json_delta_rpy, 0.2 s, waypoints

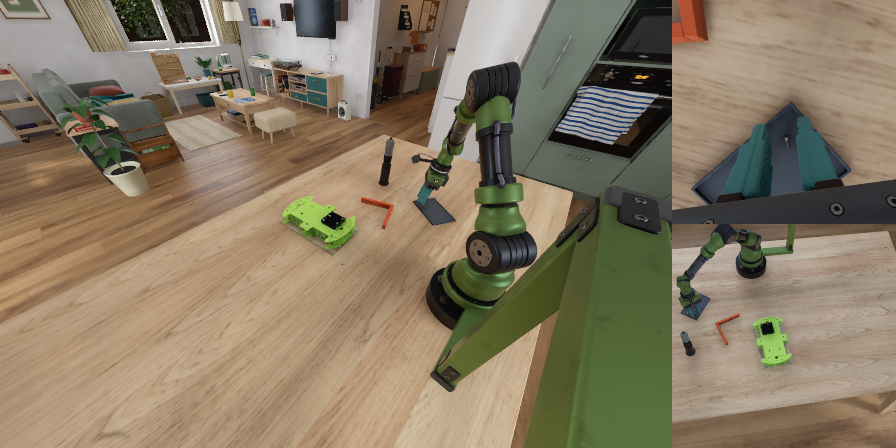R 279 -321 38, 18 9 -98, 43 -90 0, 26. Camera 37 439 553, 50 -54 -67, -73 -68 0

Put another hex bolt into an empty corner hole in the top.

{"arm": {"position": {"x": 0.0, "y": 0.0, "z": -10.0}, "grip": 0.13}}
